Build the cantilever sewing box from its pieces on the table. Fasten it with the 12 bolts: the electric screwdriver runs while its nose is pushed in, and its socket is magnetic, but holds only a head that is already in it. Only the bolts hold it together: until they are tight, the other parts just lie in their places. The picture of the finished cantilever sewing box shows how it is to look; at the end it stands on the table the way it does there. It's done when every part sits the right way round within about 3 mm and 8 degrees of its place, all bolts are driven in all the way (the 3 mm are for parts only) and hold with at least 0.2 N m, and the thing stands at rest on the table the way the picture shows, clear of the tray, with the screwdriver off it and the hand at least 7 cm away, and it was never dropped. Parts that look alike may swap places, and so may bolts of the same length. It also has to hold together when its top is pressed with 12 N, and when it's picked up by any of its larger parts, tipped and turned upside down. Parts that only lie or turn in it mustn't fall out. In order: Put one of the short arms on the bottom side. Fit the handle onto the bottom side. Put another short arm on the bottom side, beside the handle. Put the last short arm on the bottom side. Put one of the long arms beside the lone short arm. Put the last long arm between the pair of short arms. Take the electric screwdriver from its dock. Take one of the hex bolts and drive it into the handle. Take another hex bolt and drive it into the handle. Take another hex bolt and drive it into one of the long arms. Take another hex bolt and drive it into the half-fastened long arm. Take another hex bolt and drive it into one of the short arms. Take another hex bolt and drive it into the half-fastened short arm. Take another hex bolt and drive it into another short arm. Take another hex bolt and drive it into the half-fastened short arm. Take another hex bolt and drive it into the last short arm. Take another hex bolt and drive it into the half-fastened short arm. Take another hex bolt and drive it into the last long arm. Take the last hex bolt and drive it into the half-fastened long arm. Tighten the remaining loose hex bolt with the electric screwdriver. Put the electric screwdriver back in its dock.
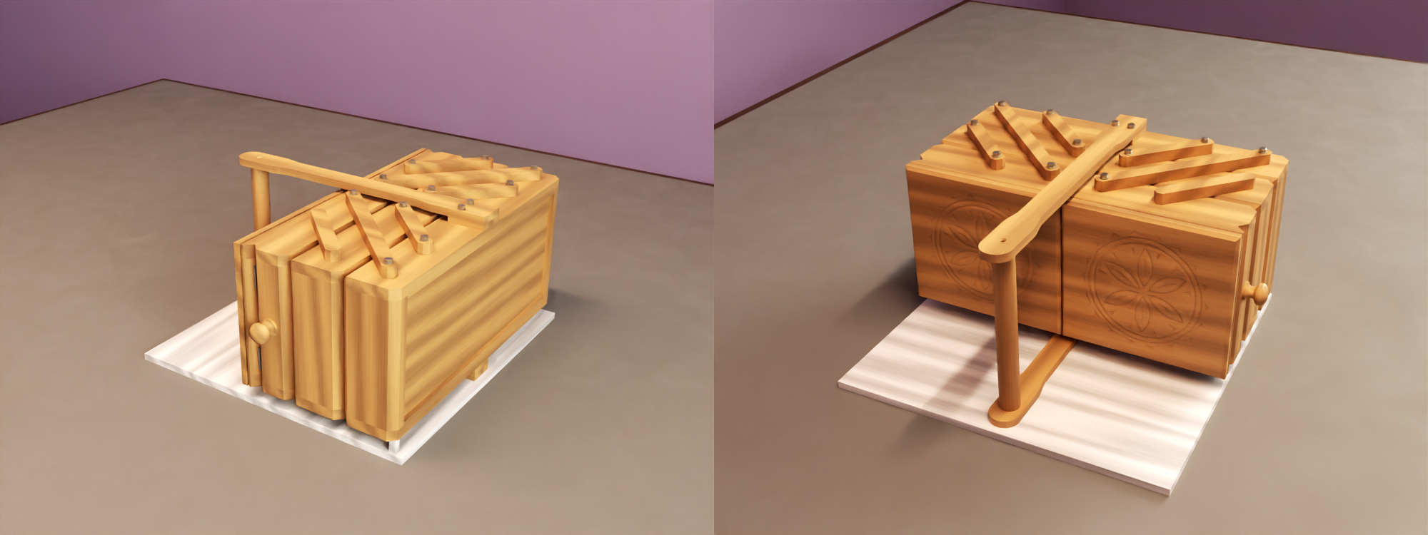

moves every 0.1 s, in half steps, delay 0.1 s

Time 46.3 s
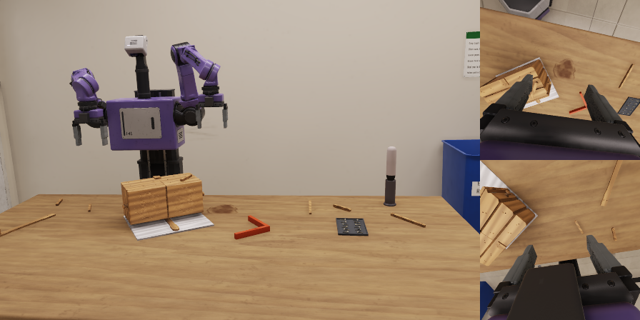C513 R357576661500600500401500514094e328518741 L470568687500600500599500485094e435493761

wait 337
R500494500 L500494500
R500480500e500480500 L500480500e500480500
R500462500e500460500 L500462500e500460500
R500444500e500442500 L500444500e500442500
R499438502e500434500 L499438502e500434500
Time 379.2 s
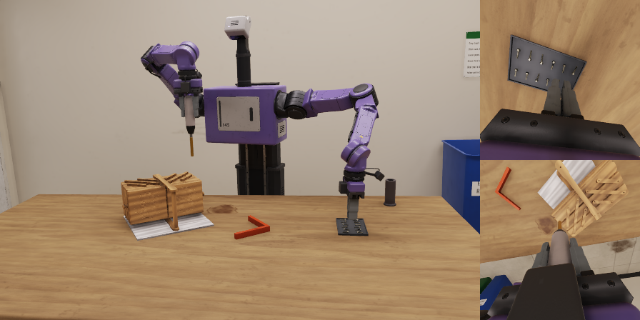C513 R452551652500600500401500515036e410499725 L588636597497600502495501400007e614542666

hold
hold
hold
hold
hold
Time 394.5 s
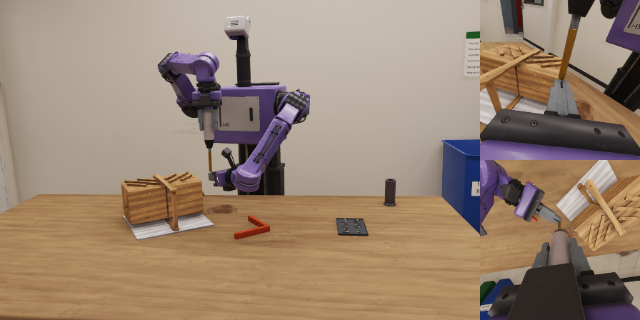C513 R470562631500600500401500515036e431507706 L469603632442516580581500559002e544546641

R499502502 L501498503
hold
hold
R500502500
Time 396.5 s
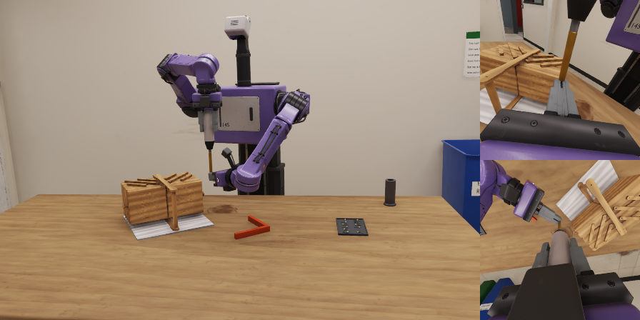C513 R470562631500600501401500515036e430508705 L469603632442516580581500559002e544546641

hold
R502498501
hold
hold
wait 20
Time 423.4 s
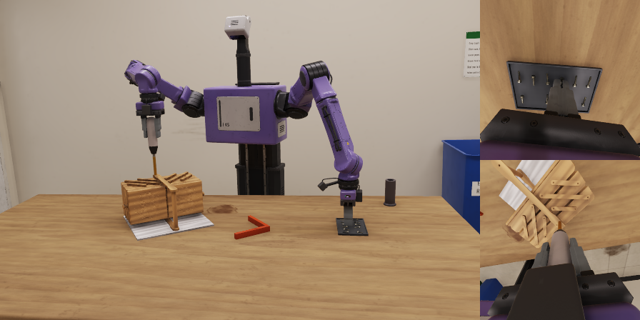C513 R414571662500600500401500515036e387511741 L587646609502600499527500596002e564519647

R498506499 L439448512506498519500
L403448520508498532500
L377454524509498542500
L362458527511496547500
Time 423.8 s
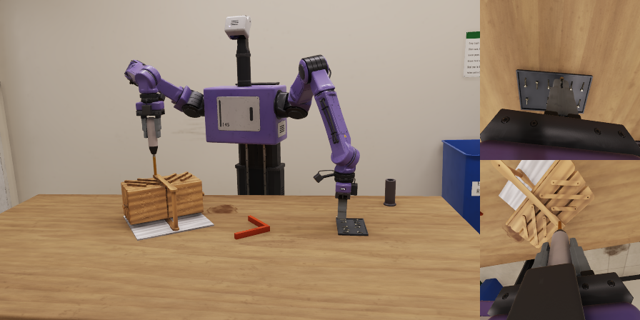C513 R414571662500600500401500515036e387511741 L579639611494600501527501596002e564513651

L353460527512496550500
L349458529511496551500
L348456528512496552500
L349454529512498552500
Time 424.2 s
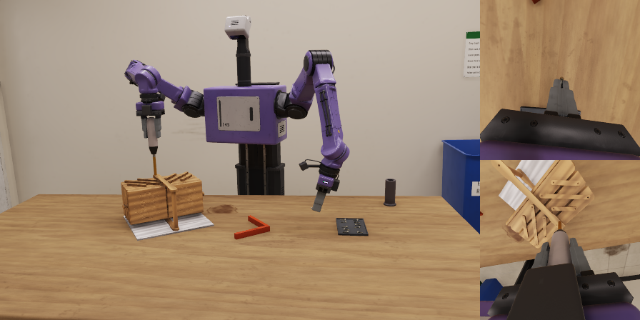C513 R414571662500600500401500515036e387511741 L554631616466594507524502597002e571508655

L349454529512498552500
L352454528511496551500
L352452528511496551500
L352452528511496551500e539534492
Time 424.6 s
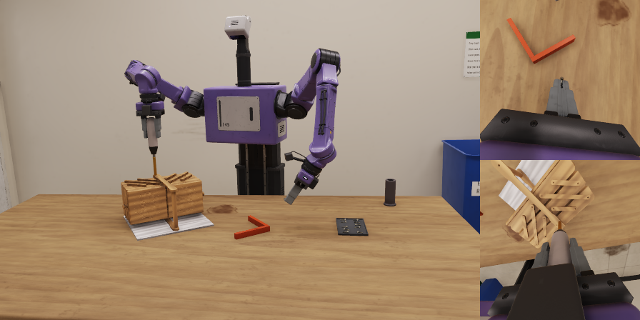C513 R414571662500600500401500515036e387511741 L530624620441580511522502598002e578510656

L352450528511496551500
L355450528511496551500
L356448526511496551500
L359448525512496552500
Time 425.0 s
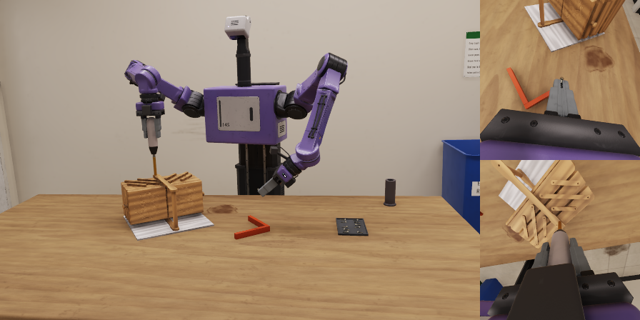C513 R414571662500600500401500515036e387512741 L510618625424563514520502598002e582514654

L359448525512494552500
L360448526512494552500
L363450525511494551500e487584466
L384456521510496544500
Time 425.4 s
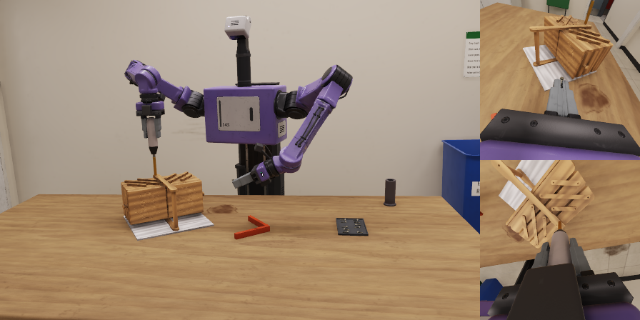C513 R414571662500600500401500515036e387512741 L487610629409539516518501598002e584526649

L407464515508496536500
L438476509505496523500
hold
hold
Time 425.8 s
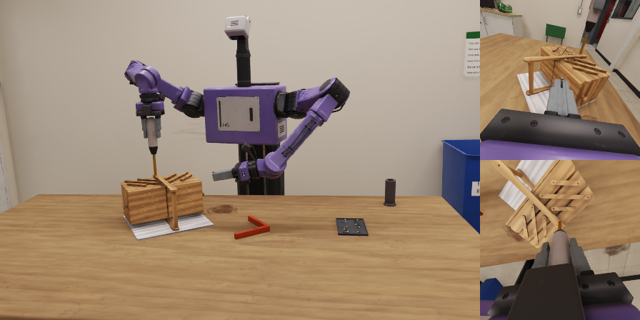C513 R414571662500600500401500515036e388512741 L469603632403517516516500599002e580537645

hold
hold
hold
hold
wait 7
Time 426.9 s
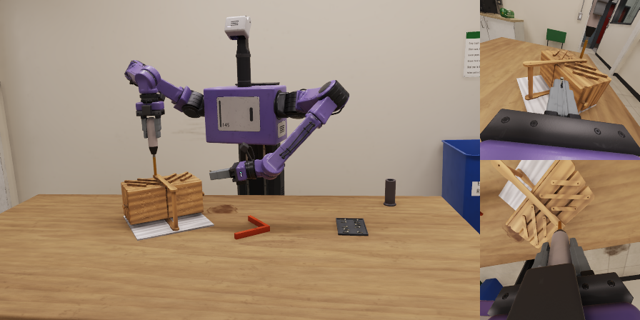C513 R414571662500600500401500515036e388512741 L469603632402516515515500599002e580537644

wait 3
R498506499
R498508499
R498510499
R498510499
hold
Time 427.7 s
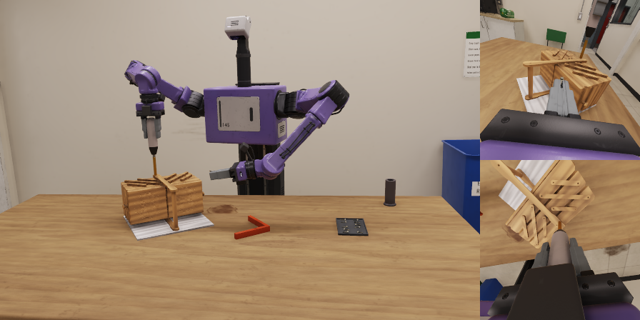C513 R414572662500600500401500515036e387512741 L469603632402516515515500599002e580537644

hold
R498508499
hold
hold
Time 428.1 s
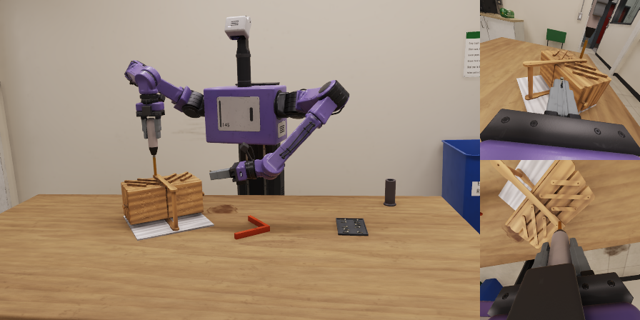C513 R414572662500600500401500515036e387512741 L469603632402516515515500599002e580537644

R498508499
hold
hold
hold
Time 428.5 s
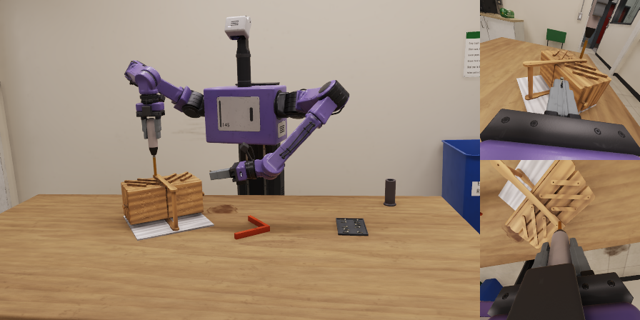C513 R414572662500600500401500515036e387512741 L469603632402516515515500599002e580537644

hold
hold
hold
hold
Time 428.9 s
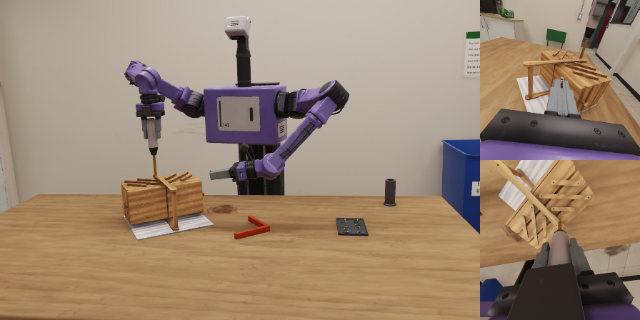C513 R414572662500600500401500515036e387512741 L469603632402516515515500599002e580537644

hold
R498508499
hold
hold
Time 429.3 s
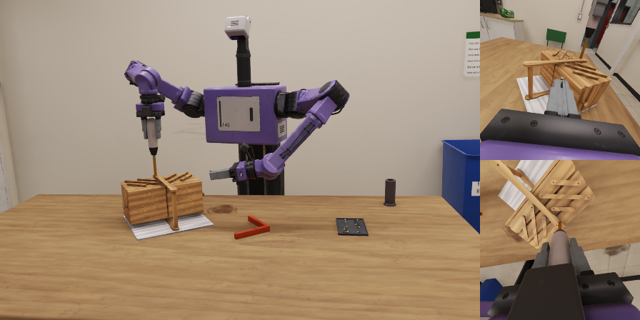C513 R414572662500600500401500515036e387512741 L469603632402516515515500599002e580537644

hold
hold
hold
hold
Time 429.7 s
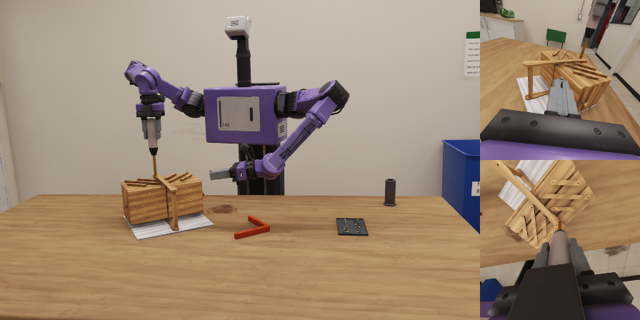C513 R414572662500600500401500515035e387512741 L469603632402516515515500599002e580537644

hold
R500508500
hold
hold
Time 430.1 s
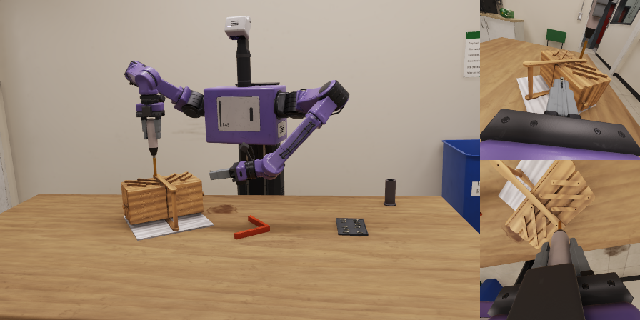C513 R414572662500600500401500515036e387512741 L469603632402516515515500599002e580537644

hold
hold
hold
hold
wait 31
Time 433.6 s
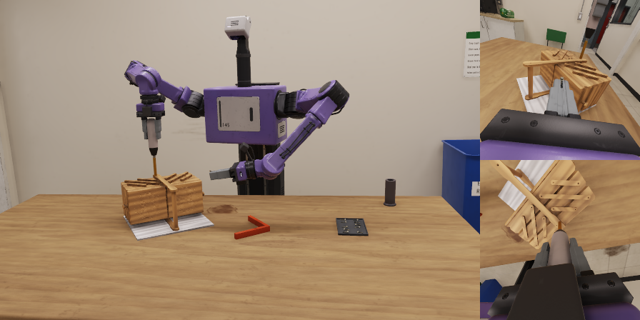C513 R414572662500600500401500515036e387512741 L469603632402516515515500599002e580537644

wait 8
R498506499
R498496499
R498486499
R498476499e501496503
R500466500
R506436497
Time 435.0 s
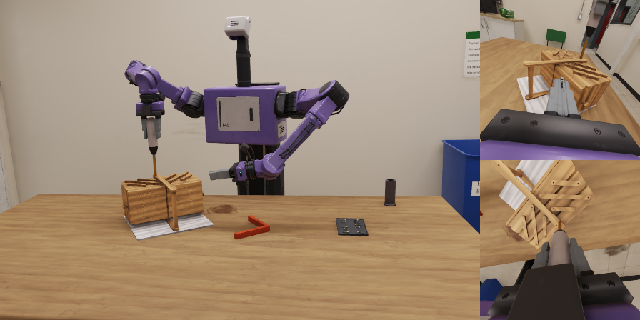C513 R414571662500600500401500515036e388512741 L469603632402516515515500599002e580537645

R517414493
R536414481
R558428468e545464463
R583456452
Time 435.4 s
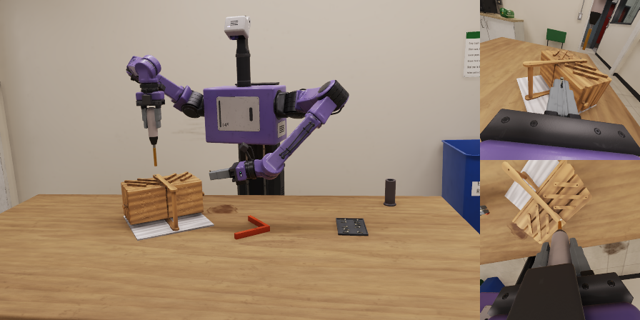C513 R417558660500600500401500515036e393506739 L468603632402516515515500599002e580537644

R601478444
R612490438e567482423
R617494436
R618496435
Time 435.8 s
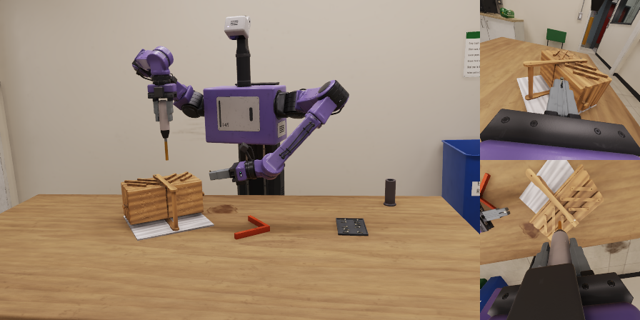C513 R433554651500600501401500515036e403502727 L469603632402516515515500599002e580537644

R618498435
R618498435e590508424
R618498435
R612500438
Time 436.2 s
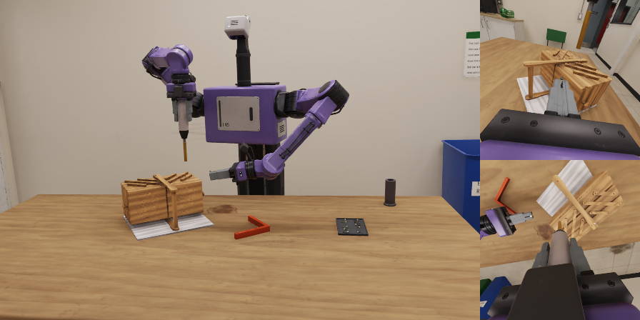C513 R451554640500600501401500515036e418502715 L469603632402516515515500599002e580537644

R601504444
R575508459
R547510476
R522508489
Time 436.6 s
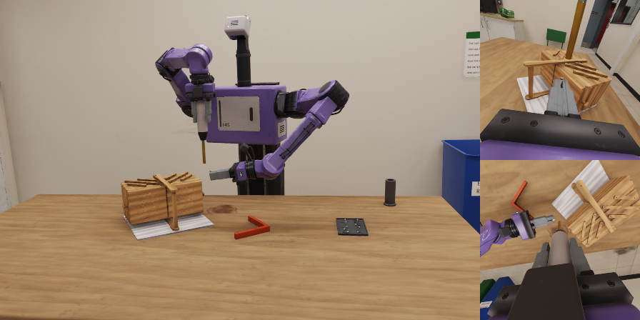C513 R466555632500600501401500515036e429505708 L469603632402516515515500599002e580537644

hold
hold
R500498500
hold
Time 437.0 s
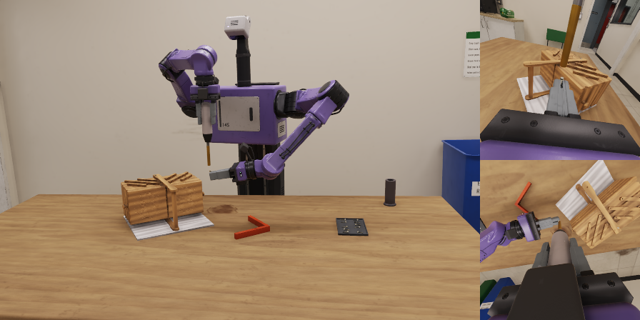C513 R468556631500600500401500515036e432506706 L469603632402516515515500599002e580537644

R500498500
hold
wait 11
R501500503
R502506505
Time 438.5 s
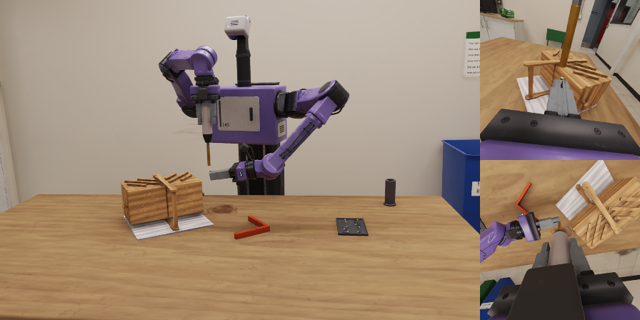C513 R468556631500600500401500515036e432506706 L469603632402516515515500599002e580537644

R503510506
R503512506
R502512505e489506499
R501512503
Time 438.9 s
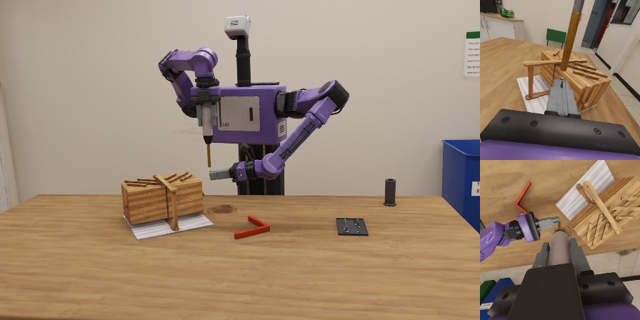C513 R469558631500600500401500515036e431506707 L469603632402516515515500599002e580537644

R501514503
R502512501 L499498502
R501512503
hold
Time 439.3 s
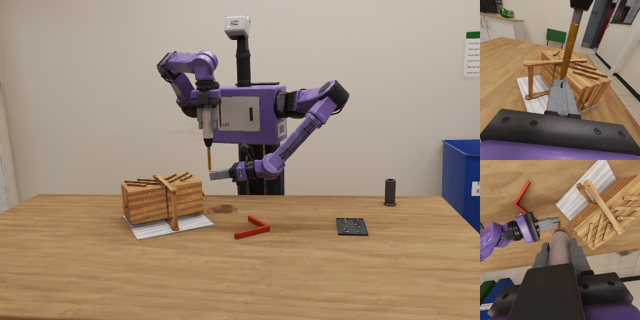C513 R469561631500600500401500515036e430507706 L469603632402516515515500599002e580537644

hold
L500498500499500502500
hold
hold
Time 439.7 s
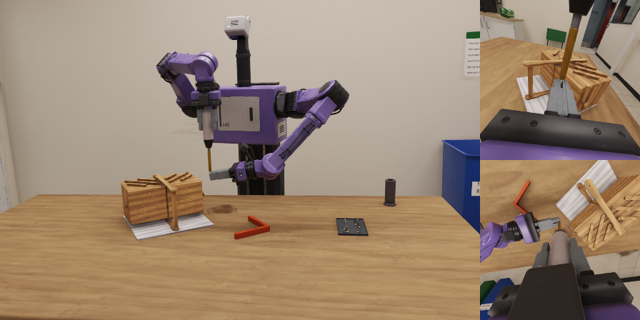C513 R469561632500600500401500515036e429507706 L468603632402516515515500599002e580537644

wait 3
R500506500
R502512501
R502514501
hold
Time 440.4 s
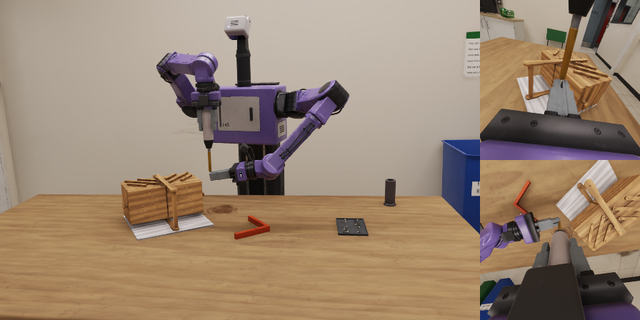C513 R469562631500600500401500515036e429507706 L469603632402516515515500599002e580537644

hold
hold
R499502502
R501496503
